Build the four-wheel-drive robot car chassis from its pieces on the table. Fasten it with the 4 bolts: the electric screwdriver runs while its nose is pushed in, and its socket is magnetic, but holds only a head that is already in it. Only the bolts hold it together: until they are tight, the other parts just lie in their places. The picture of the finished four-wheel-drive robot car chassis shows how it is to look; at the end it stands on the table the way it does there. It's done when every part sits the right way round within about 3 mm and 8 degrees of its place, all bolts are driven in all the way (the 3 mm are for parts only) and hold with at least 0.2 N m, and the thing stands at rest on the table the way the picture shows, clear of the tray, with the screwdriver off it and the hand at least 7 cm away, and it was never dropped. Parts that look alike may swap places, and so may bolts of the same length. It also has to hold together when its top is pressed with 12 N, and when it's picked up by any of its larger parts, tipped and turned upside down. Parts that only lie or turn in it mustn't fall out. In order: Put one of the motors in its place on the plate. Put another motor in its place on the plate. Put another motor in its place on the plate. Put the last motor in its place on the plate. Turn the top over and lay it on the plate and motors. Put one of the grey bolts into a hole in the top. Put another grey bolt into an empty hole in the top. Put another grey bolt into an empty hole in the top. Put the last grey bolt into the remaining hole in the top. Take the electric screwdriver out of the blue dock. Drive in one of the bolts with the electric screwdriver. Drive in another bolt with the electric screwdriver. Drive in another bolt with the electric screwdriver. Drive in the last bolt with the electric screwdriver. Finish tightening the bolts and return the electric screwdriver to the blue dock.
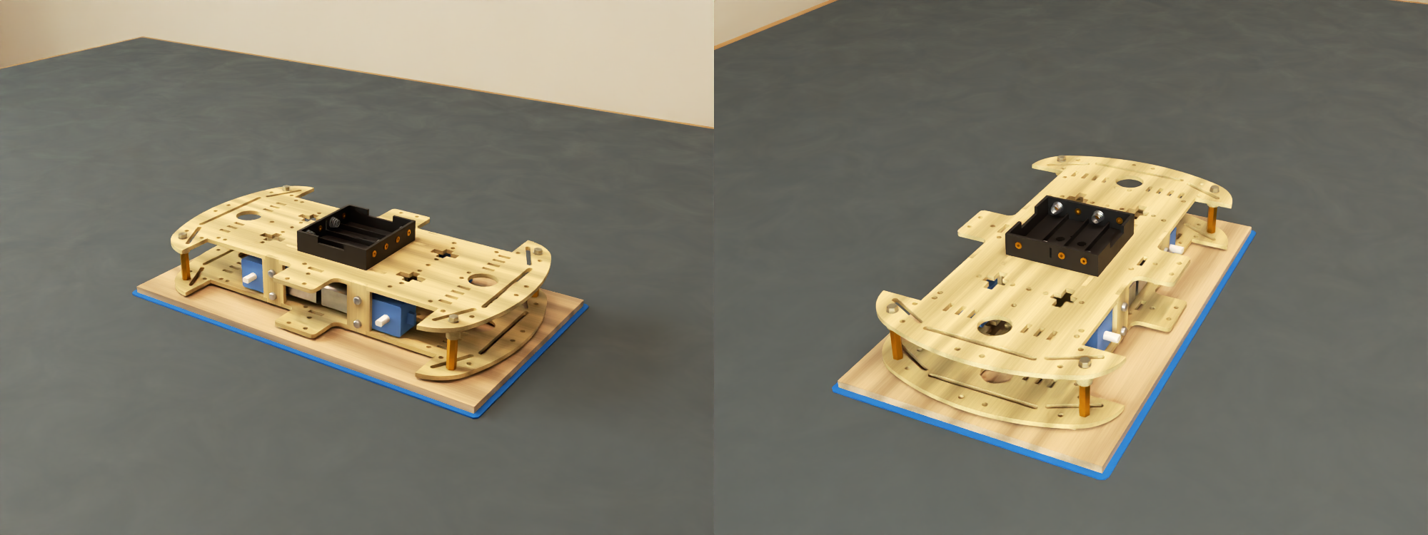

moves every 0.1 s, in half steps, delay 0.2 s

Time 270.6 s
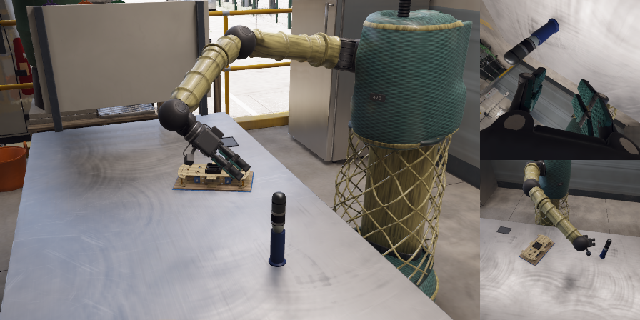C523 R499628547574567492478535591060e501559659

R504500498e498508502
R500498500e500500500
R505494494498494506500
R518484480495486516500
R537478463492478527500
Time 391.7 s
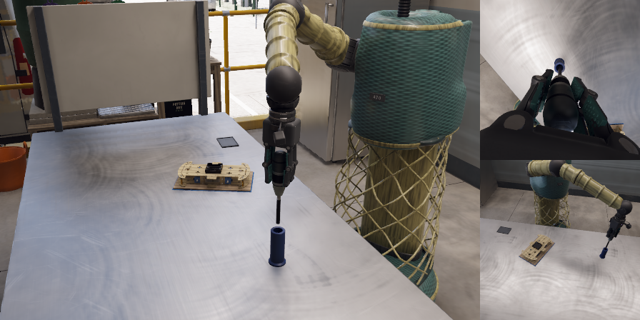C523 R526618515499600500410499543035e539533632

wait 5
R500502500
R500508500
R502512500
R502514500498500500500
R502516500
R500520502
R500528500
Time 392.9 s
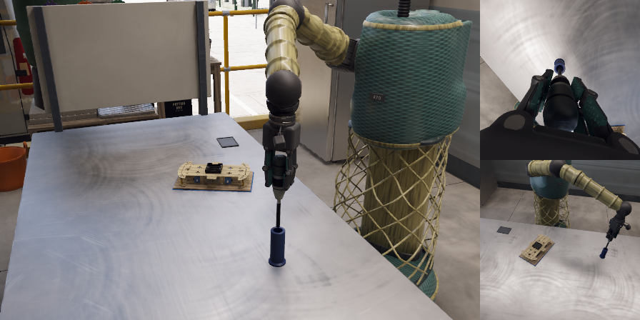C523 R526621515499600500410499543035e538534632

R502536500
R504544500
R502552500
R500554500e493532493
R498550500
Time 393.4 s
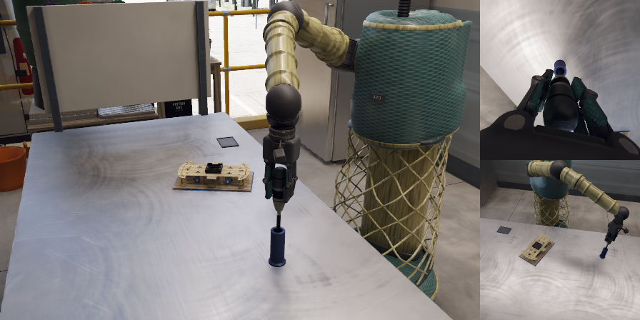C523 R527630515499600499410499543035e538537630

R500540502
R502528502
R502518502
R500514502
R500508502
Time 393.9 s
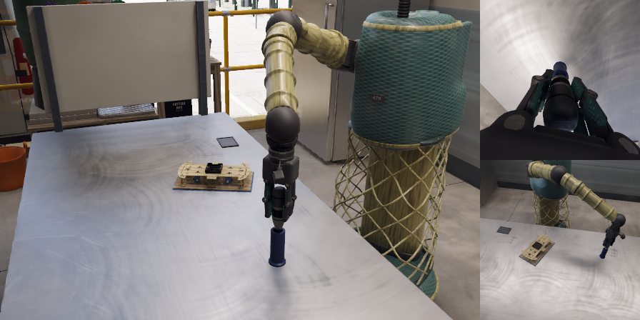C523 R527643515499600499410499543035e537544628

R500502500
hold
R500498500
hold
hold
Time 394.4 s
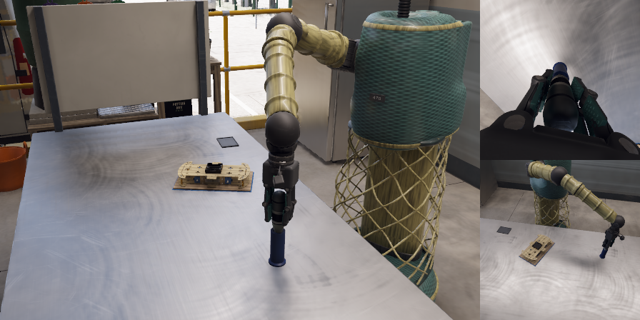C523 R526646515499600499410499543035e537545628

hold
R502498502500500500525
hold
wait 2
R500498500
R500480500
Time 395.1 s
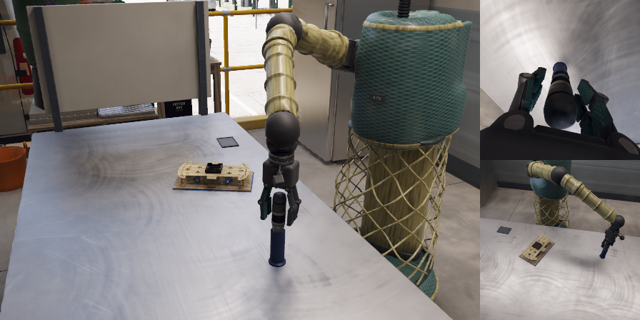C523 R526645515499600499410499543060e537545628

R500458500
R500434500e499468512
R502418502
R500416502
R502426502
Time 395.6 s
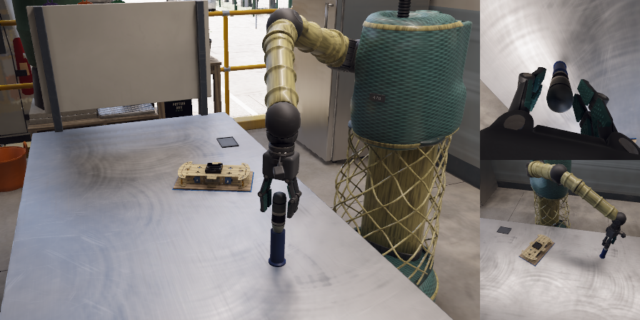C523 R526637515499600499410499543060e537541629

R502438500
R502454498e504486506
R500476500
hold
hold
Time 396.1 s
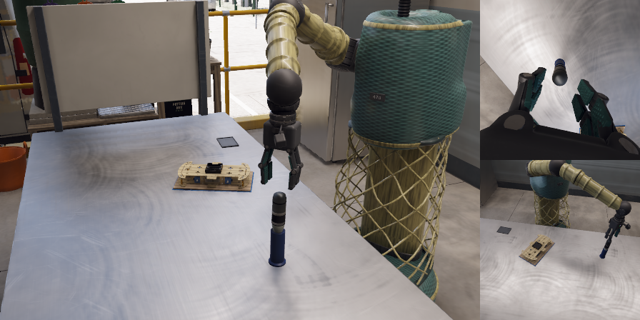C523 R527619515499600499410499543060e538532632

hold
hold
hold
hold
hold
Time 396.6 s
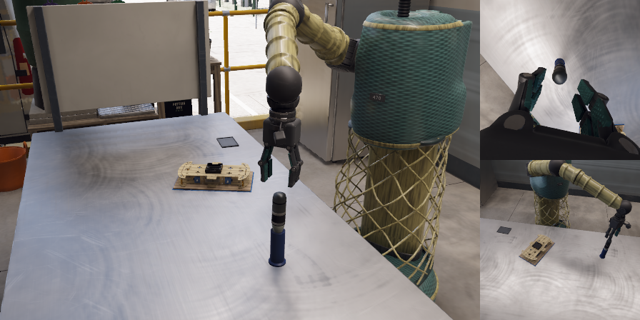C523 R526618516499600499410499543060e538532632

hold
hold
hold
hold
hold
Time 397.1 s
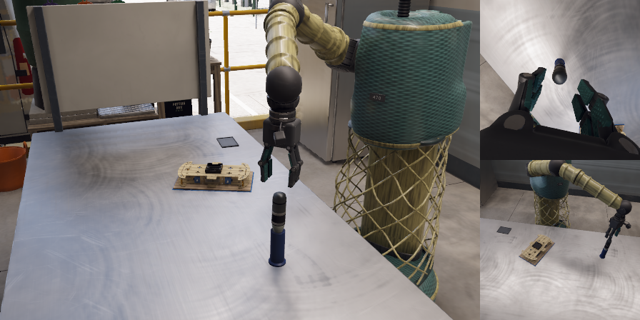C523 R526618516499600499410499543060e538532632

done
